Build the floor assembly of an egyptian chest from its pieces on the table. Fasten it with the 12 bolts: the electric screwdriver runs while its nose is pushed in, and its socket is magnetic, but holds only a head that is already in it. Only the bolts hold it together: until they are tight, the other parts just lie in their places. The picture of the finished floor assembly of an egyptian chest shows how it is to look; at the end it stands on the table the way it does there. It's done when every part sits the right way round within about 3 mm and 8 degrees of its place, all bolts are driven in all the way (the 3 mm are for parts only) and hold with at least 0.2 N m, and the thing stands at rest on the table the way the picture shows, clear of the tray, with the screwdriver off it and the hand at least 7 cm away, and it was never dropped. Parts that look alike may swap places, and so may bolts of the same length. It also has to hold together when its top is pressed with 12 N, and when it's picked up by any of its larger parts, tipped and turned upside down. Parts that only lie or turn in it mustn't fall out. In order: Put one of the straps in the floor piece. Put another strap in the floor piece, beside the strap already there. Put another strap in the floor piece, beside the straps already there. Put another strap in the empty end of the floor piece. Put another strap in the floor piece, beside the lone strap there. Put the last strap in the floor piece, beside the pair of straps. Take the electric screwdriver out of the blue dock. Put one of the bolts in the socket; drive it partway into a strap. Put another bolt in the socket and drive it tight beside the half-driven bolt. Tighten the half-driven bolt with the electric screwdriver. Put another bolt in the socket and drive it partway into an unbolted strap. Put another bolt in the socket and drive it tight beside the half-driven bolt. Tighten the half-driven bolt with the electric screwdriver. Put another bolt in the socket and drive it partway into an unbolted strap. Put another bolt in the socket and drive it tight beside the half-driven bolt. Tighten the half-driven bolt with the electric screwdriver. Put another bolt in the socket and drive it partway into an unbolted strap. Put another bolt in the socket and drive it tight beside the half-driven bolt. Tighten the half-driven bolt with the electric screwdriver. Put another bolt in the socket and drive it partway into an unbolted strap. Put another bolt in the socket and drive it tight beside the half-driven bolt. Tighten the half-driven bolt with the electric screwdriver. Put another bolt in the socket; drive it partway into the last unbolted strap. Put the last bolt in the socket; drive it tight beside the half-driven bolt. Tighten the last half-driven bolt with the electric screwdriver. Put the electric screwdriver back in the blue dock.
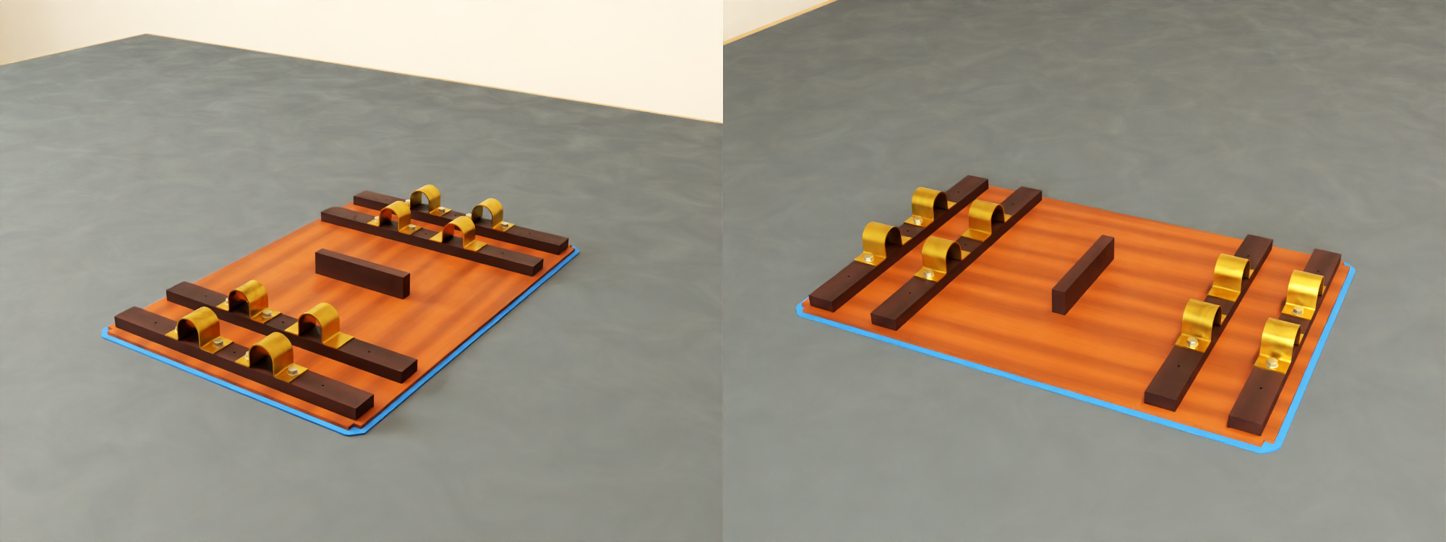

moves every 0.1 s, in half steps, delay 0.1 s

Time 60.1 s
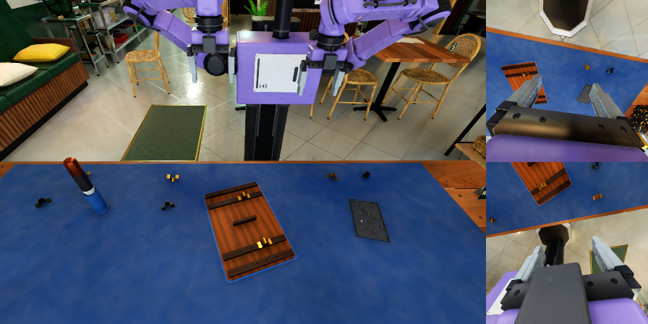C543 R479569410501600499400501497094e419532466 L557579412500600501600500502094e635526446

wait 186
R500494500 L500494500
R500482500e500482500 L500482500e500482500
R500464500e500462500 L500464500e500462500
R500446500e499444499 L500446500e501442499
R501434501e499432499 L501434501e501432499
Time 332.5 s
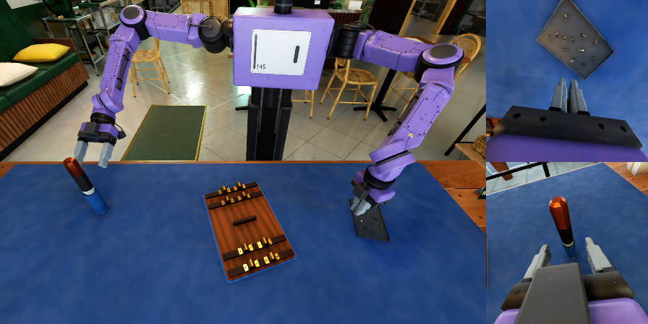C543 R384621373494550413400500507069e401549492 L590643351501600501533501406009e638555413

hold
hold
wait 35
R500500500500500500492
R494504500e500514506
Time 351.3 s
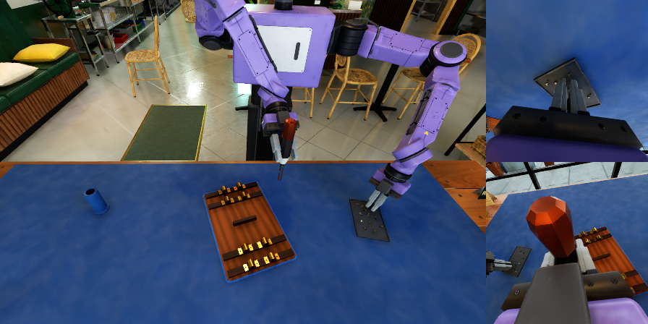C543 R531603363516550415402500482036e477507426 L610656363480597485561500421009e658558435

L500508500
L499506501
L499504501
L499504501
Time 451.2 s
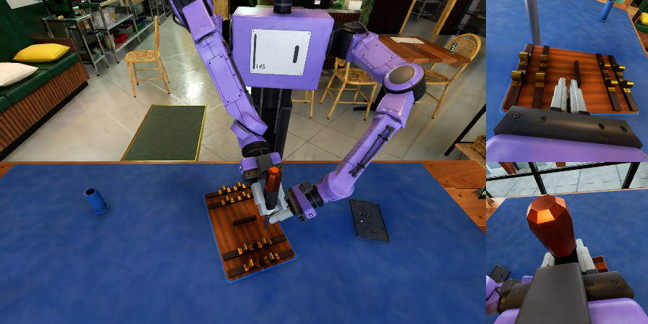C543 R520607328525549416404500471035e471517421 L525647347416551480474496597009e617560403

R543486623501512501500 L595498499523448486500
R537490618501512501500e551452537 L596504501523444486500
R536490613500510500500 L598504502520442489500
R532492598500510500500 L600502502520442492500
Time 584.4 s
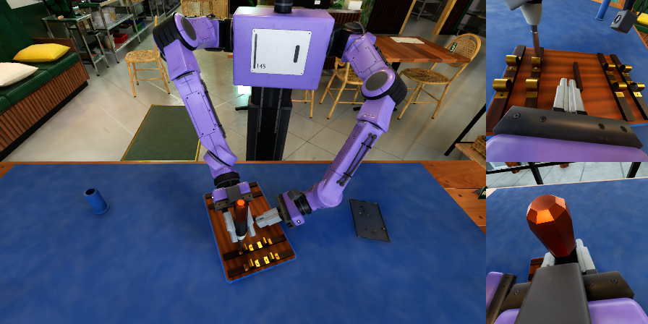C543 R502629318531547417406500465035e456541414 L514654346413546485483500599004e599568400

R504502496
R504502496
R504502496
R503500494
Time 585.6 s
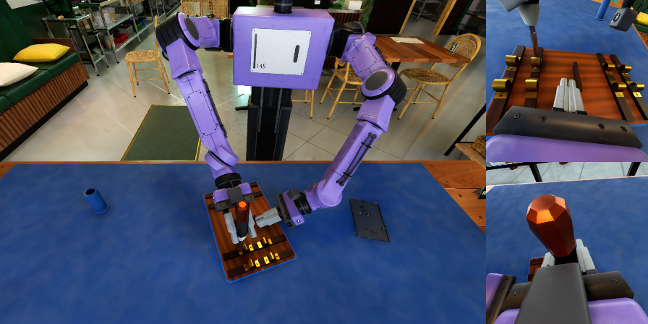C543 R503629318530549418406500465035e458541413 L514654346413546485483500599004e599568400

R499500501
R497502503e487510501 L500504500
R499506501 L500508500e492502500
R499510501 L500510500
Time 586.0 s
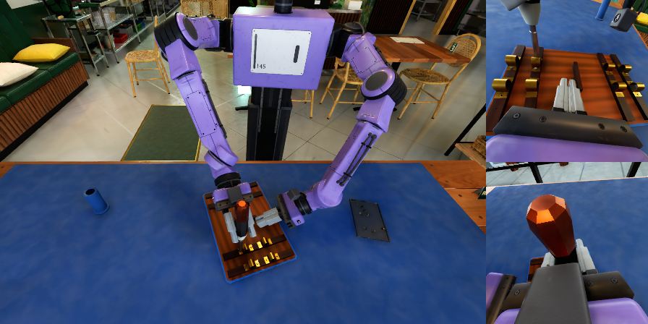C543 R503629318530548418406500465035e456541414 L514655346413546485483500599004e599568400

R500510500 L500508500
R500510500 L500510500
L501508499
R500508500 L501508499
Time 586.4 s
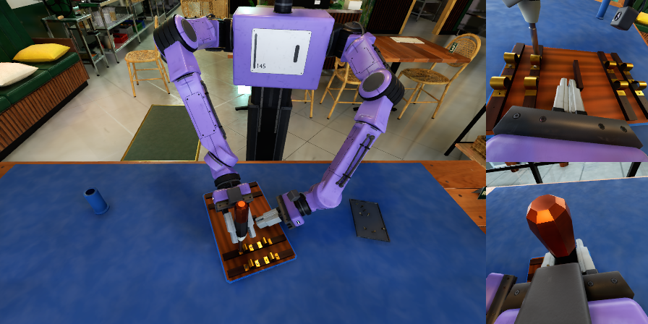C543 R503630318530548418406500465035e456542413 L514656346413546485483500599004e598569401

L500508500
L499506499
L499506499
hold
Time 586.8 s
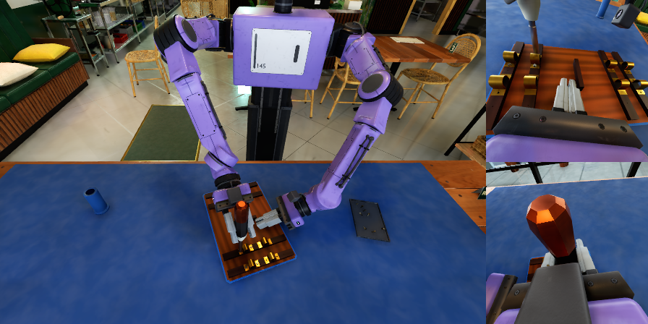C543 R503630318530548418406500465035e456542413 L514657346412546485483500599004e598570401

hold
hold
L501508499
hold
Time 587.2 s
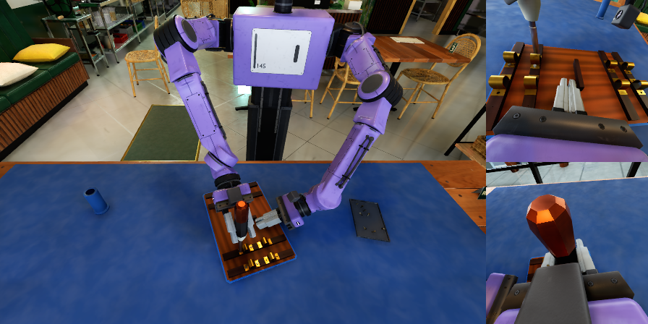C543 R503630318530548418406500465035e456542413 L514657346412546485483500599004e598570401

hold
hold
hold
hold
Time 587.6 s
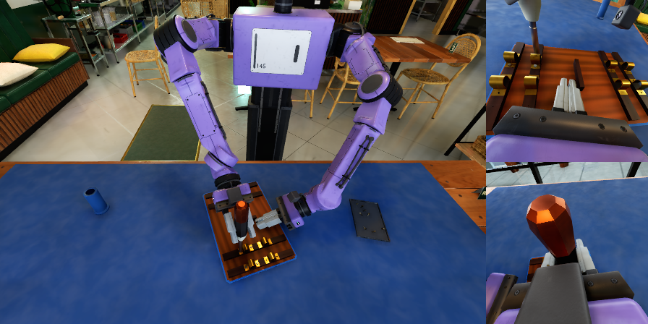C543 R503630318530548418406500465035e456543413 L514657346412545485483500599004e598570401

hold
R500508500
hold
R500508497
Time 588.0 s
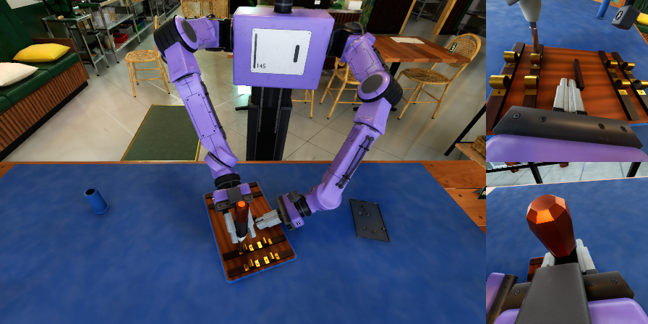C543 R503630318530548417406500465035e456543413 L514657346412545485483500599004e598570401

hold
hold
R499508499
hold
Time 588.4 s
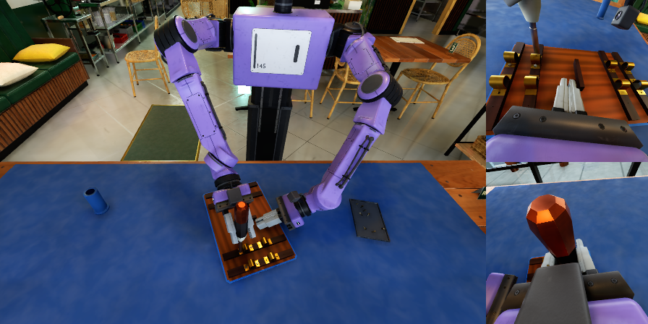C543 R503630318531548418406500465035e456543413 L514657346412545485483500599004e598570401

R499508499
hold
hold
hold
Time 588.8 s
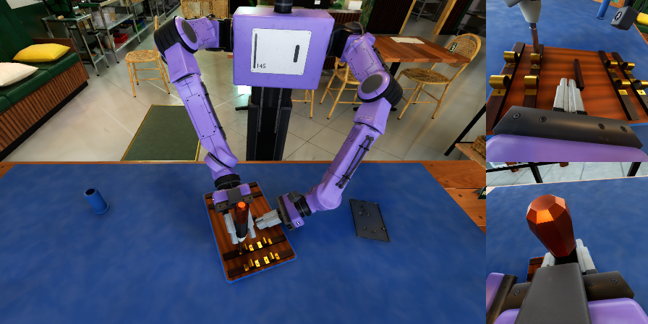C543 R503631318531548418406500465035e456543413 L514657346412545485483500599004e598570401

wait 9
R499504499
R499498499
R499490499
R499482499
R500474497
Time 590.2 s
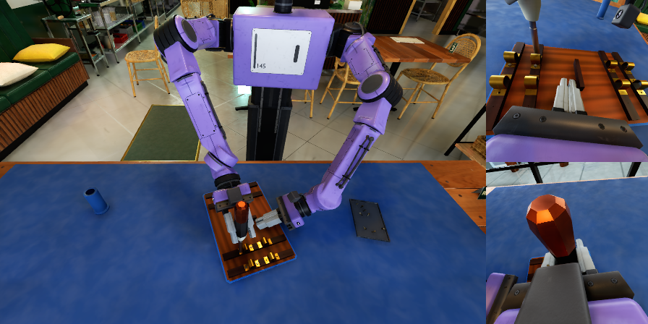C543 R503630318531548418406500465035e456542413 L514657346412545485483500599004e598570401

R500464497
R507464501
R514470506
R525484509
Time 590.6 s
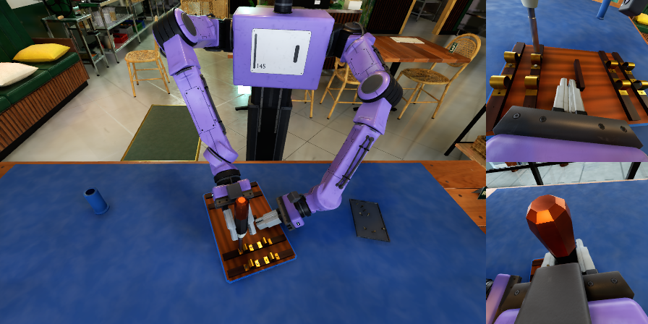C543 R503625318530548418406500465035e457537414 L514657346412545485483500599004e598570401

R535496513
R537502512
R532504510
R520502506
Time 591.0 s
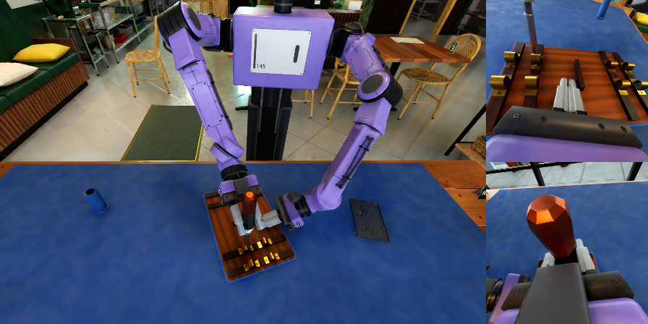C543 R509624320530548418406500465035e461535414 L514657346412545485483500599004e598570401

hold
hold
R500500500
hold
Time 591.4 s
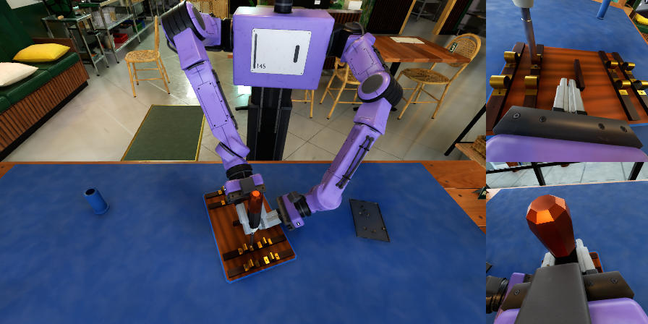C543 R510624321530548418406500465035e463535414 L514657346412545485483500599004e598570401

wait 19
R500502500
R500506500
R501510499
R500512497
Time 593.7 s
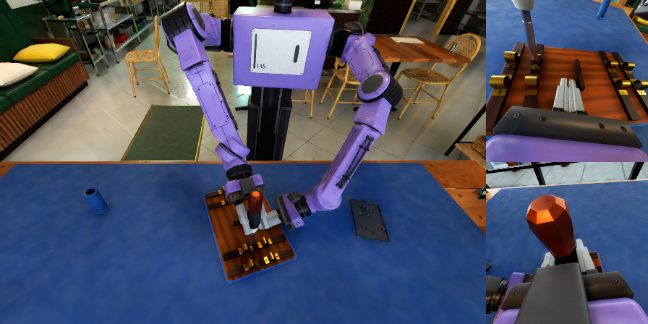C543 R510625321530548418406500465035e463536414 L514657346412545485483500599004e598570401

R499512499
R499510499
R500508500
R500508500
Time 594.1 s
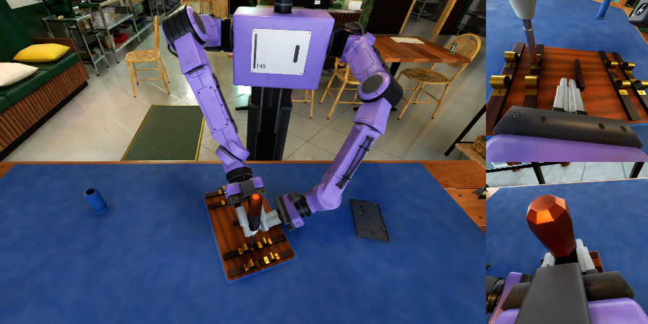C543 R510627321530548418406500465035e463537413 L514657346412545485483500599004e598570401

R500508500
R500508500
R500506500
R500506500
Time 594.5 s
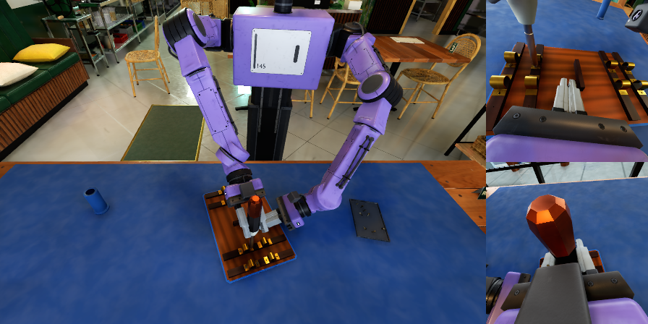C543 R510628321530548418406500465035e463539413 L514657346412545485483500599004e598570401

R500506500
hold
hold
hold
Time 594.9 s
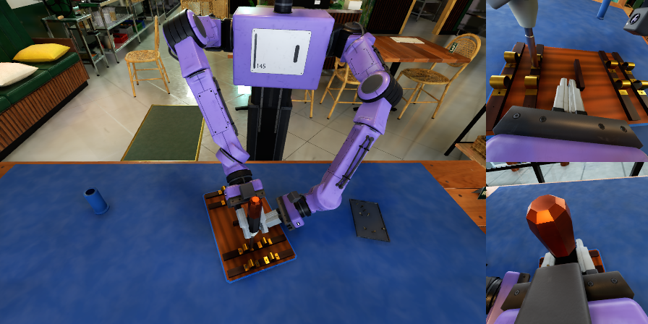C543 R510629321530548418406500465035e463539413 L514657346412545485483500599004e598570401

hold
hold
hold
R500502500
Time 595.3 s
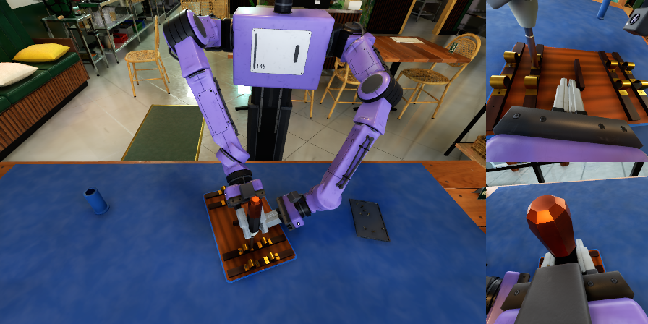C543 R510629321530548418406500465035e463539413 L514657346412545485483500599004e598570401

hold
R500504500
R500506500
R500508500
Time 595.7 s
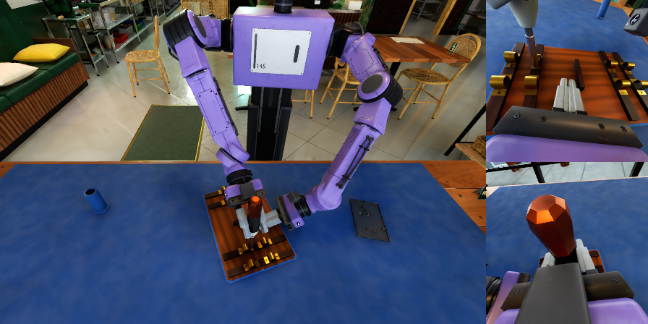C543 R510629321530548418406500465035e463539413 L514657346412545485483500599004e598570401

R500512500
R499514499
R501514499
hold
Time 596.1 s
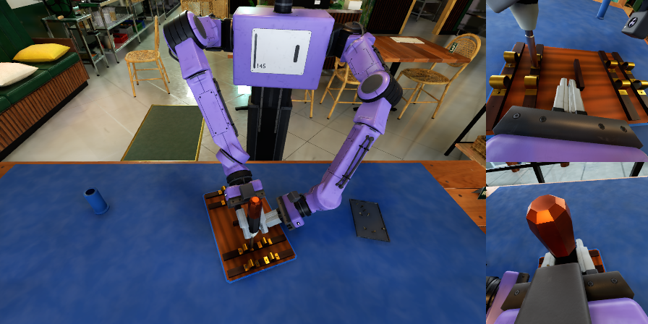C543 R511630321531548418406499465035e463540413 L514657346412545485483500599004e598570401

hold
hold
hold
hold
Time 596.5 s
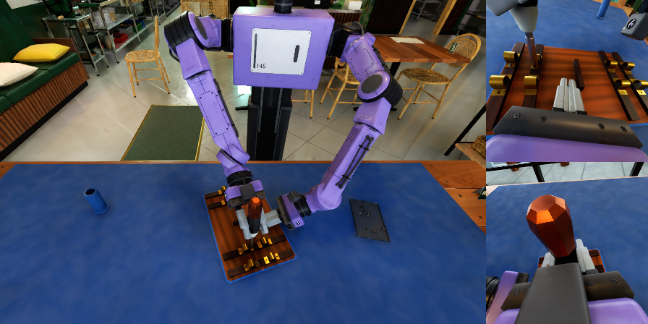C543 R511630321530548418406499465035e463540412 L514657346412545485483500599004e598570401

R499508499
hold
hold
R500510497
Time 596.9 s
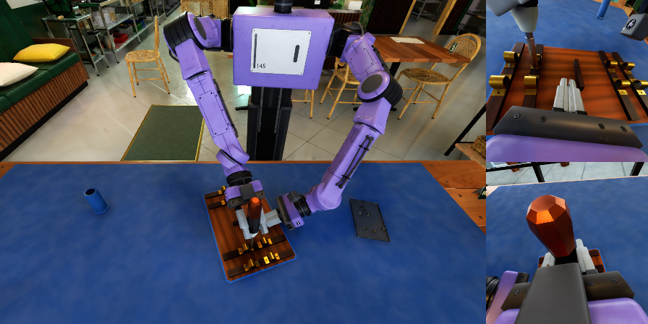C543 R510630321530548418406500465035e463540412 L514657346412545485483500599004e598570401

hold
hold
hold
hold
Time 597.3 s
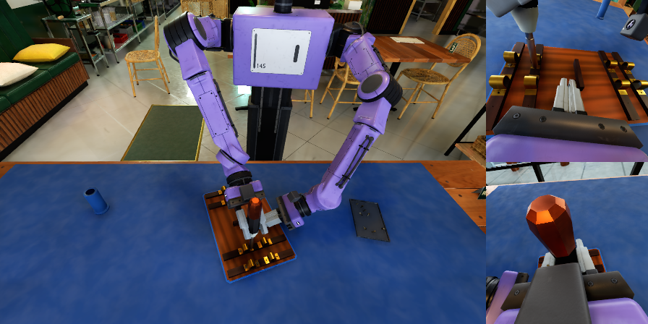C543 R510630321530548418406500465035e463540412 L514657346412545485483500599004e598570401

R499508499
hold
R500508497
hold
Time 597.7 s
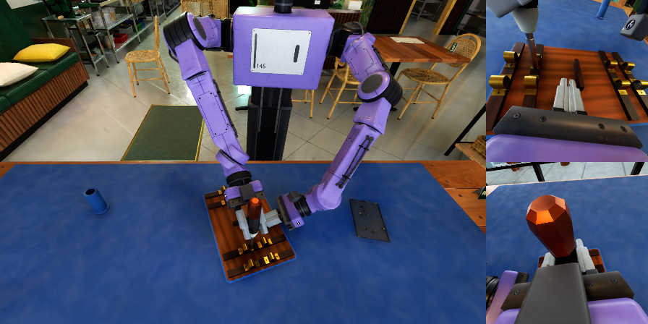C543 R510631321531548418407500464035e463541412 L514657346412545485483500599004e598570401

hold
hold
hold
hold
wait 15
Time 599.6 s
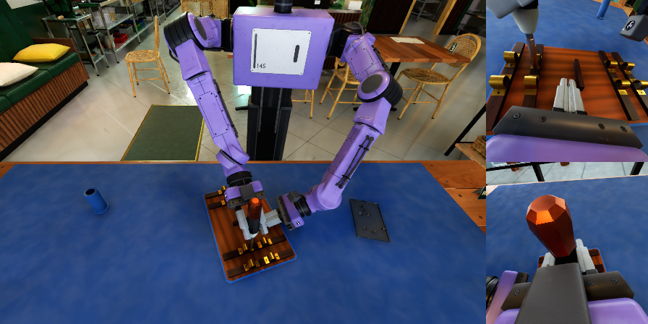C543 R510631321530548418406500465035e463541412 L514657346412545485483500599004e598570401

hold
hold
hold
hold
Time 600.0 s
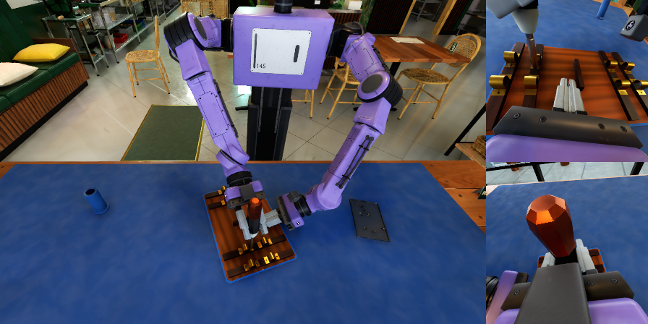C543 R510631321530548418406500465035e463541412 L514657346412546485483500599004e598570401

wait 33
R501502499
R501494499
R501486499
R499478499
R499462499
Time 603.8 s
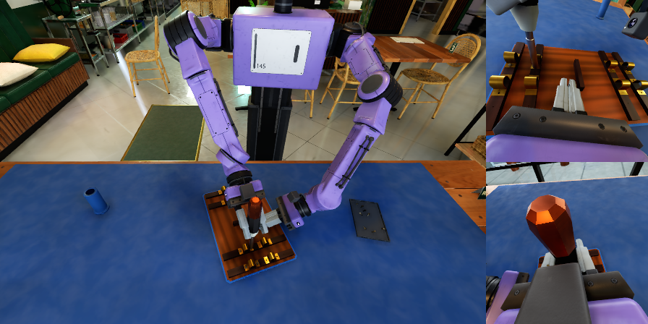C543 R510630321530548418406499465035e463539413 L514657346412545485483500599004e598570401

R500446500
R500434500
R501428501 L503504503
R506424509501502501500 L508492503
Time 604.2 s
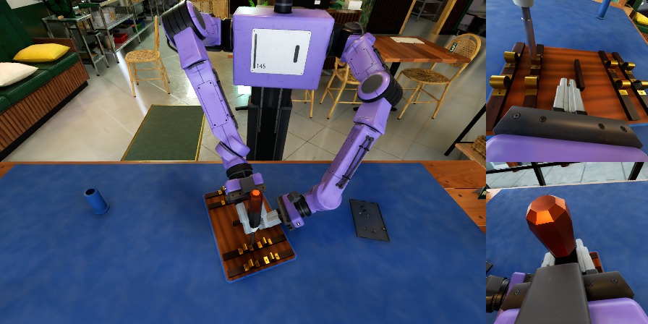C543 R511621321531548418406500465035e463531415 L514657346412545485483500599004e598570401

R515428524501504501500e515432527 L516478504
R528438548501506501500 L524458504503500497500
R539452571500508500500 L537448506507498496506
R549466595500510500500 L551450506516494490500
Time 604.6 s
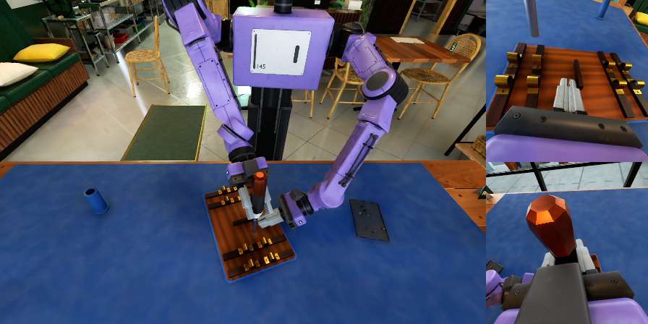C543 R513609326528549418406500467035e466519420 L517653347413547485483499599004e602563400

R556476611500514500500 L568462506526488483500
R560482618500514500500 L588480506540480475500
R558486616499514501500 L606494508550472468500
R554490609499514501500 L619502507557466461500
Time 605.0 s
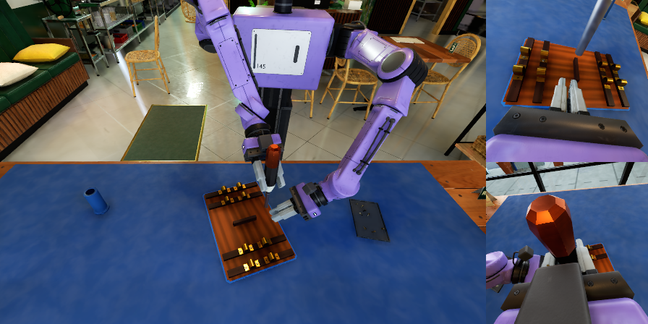C543 R522605344523549416403500474035e479508428 L529647348419557487474485595009e605549400

R547492597499512501500e556472534 L626506505558460457500
R538494575500510500500e530486519 L630508504556456454500
R526496553500508500500 L631506505554452452500
R515498530 L631506505550448451500
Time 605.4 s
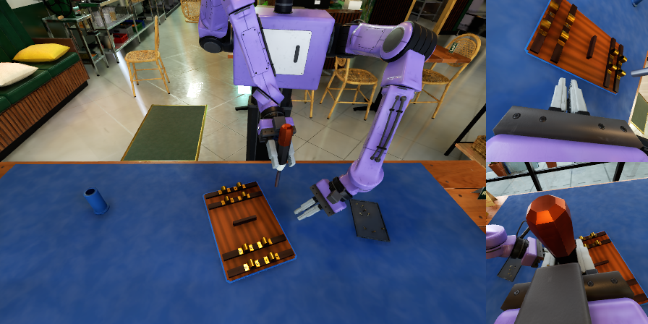C543 R530603360517548414402500481035e486504433 L550648350438578493448465578009e599536402

L631504505546446449500
L633504504541444448500
L631502505537442447500
L631500505533442445500
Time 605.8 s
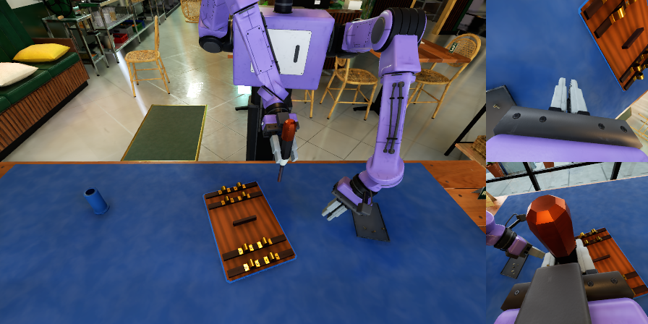C543 R531603362515548414402499482035e487504433 L573649351463593501418467546009e589532403

L627502507527442445500
L617506505522446451500
L599514507516454456500
L565526506510470470500e470542496
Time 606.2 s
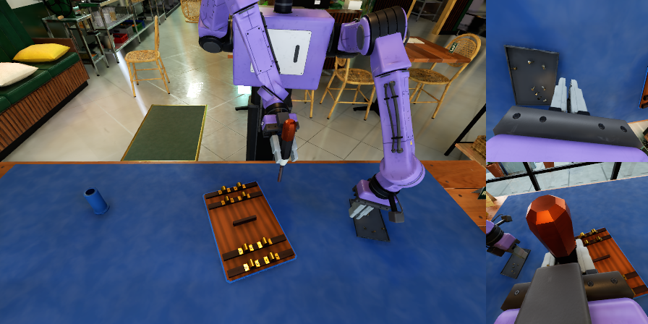C543 R531603362515548414402500482035e487504433 L594649353490599509401489512009e582535403

L534536506504484482500
L513536504
L504526501
L501514501
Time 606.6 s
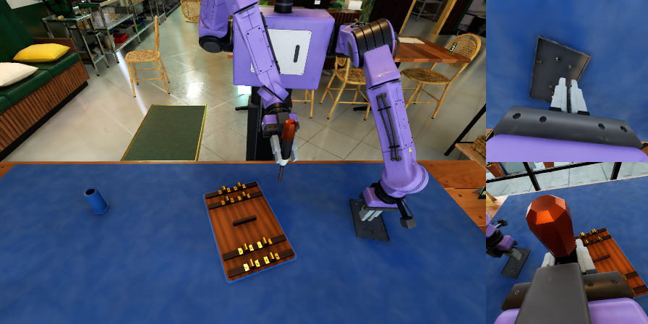C543 R531603362515548414402500482035e487504433 L600654354500599512400500501009e579541402

hold
L500502500500500500500
hold
hold
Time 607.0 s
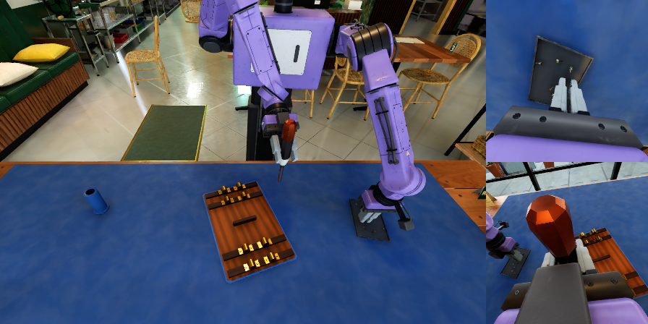C543 R531603362515548414402500482035e487504433 L600656354500599512400500501009e579542402

hold
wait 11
L501500501500498500500e493506501
L504502499501494499500e480520503
L503504494501492499500e467534504
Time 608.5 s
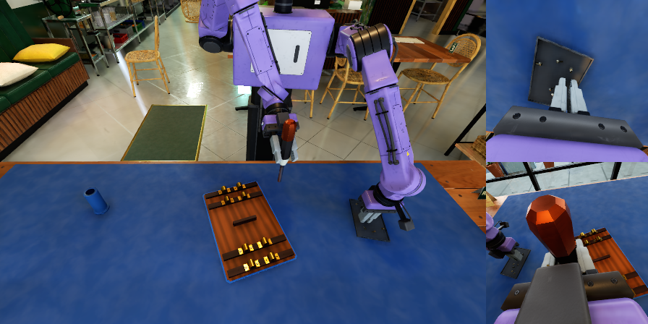C543 R531603362515548414402500482035e487504433 L601656354500599512400500500009e578543402

L497502486500492500500e460542505
L492504486499494501500
L492506489e479528504
L496510496
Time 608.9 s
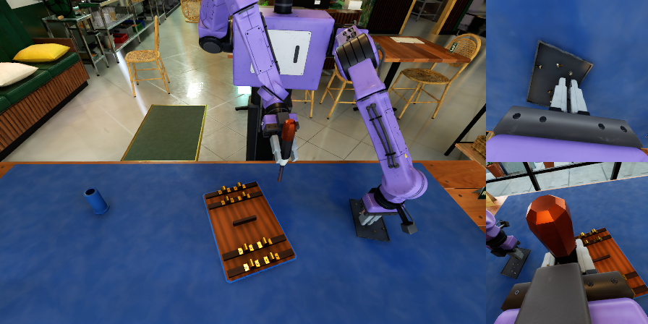C543 R531603362515548414402500482035e487504433 L600657351499599512400500496009e573549403

L499510499
L500508500
L501508501
L501506501
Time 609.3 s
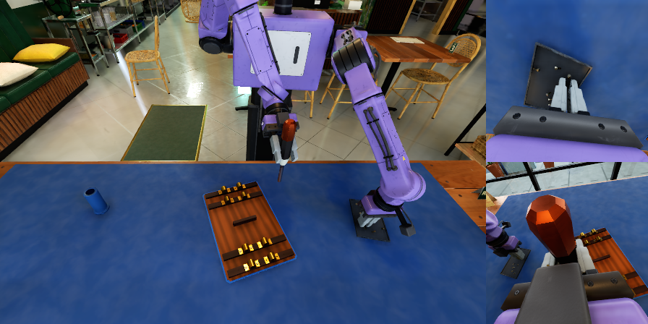C543 R531603362515548414402500482035e487504434 L600658351499599512400500496009e573551403

hold
hold
L499500501500500500497
hold
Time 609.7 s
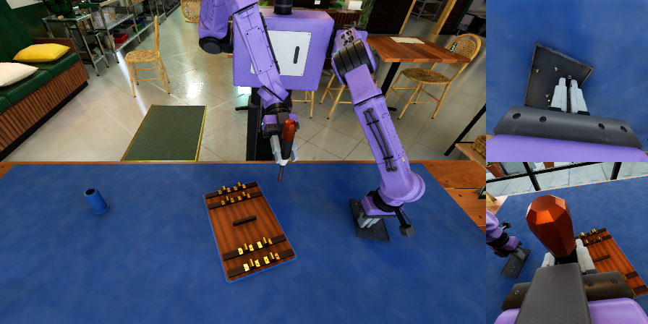C543 R531603362515548414402500482035e487504434 L600659351499599512400500496005e573551403

hold
L500500500500500500505
hold
hold
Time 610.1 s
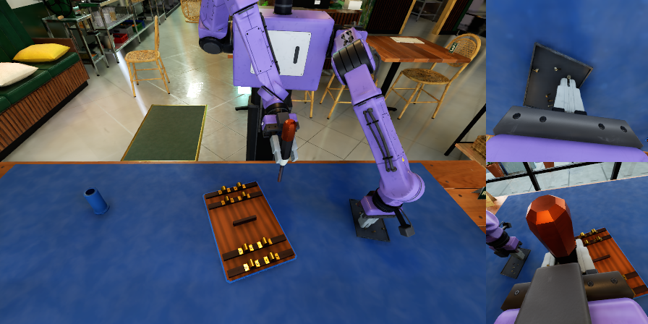C543 R531603362515548414402500482035e487504434 L600659351499599512400500496005e573551403

L500498497e493508501
hold
L499498496e487514504
L499500496
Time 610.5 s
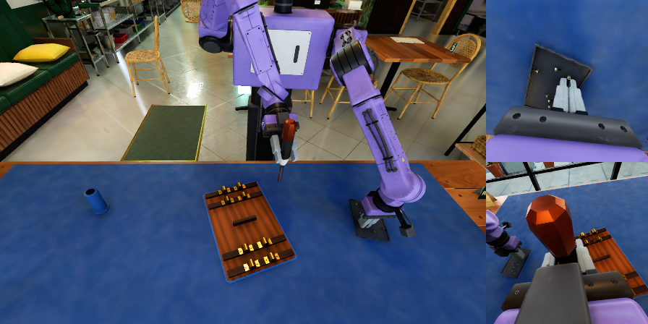C543 R531603362515548414402500482035e487504433 L600659351499599512400500496005e572552403

Le487516504
L499500496
L500504500
L500506500
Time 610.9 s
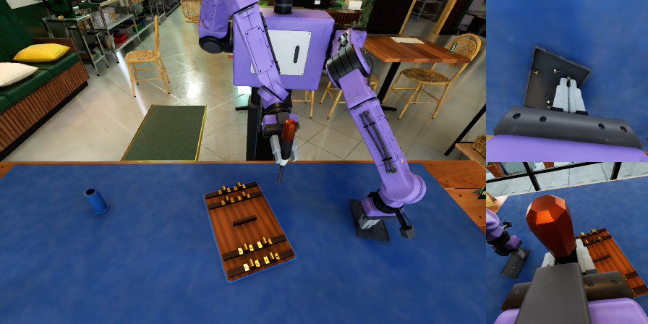C543 R531603362515548414402500482035e487504433 L600659350499599512400500496005e571555404

hold
L500500500
hold
hold
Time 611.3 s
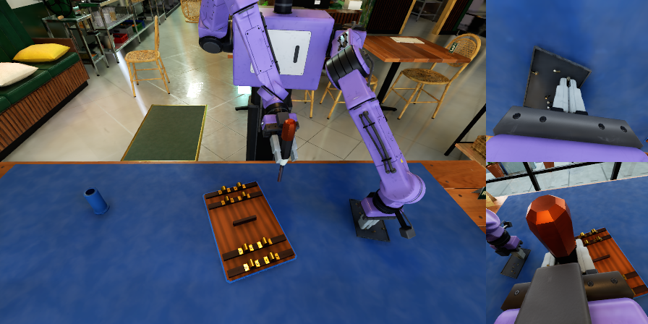C543 R531603362515548414402500482035e487504433 L600659350499599512400500496005e571555404

hold
hold
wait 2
L500500500500500500497
hold
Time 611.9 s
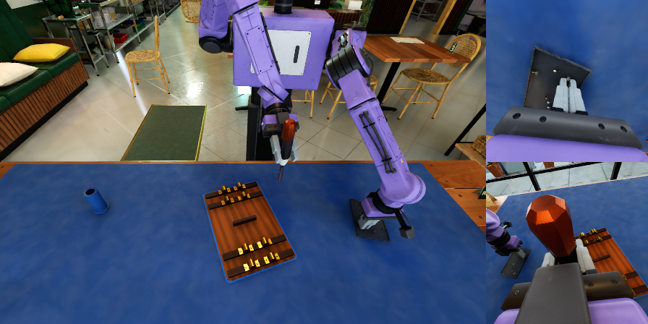C543 R531603362515548414402500482035e487504433 L600659350499599512400500496004e571555404

hold
hold
L501498501
L501494501500500500509
L500490500
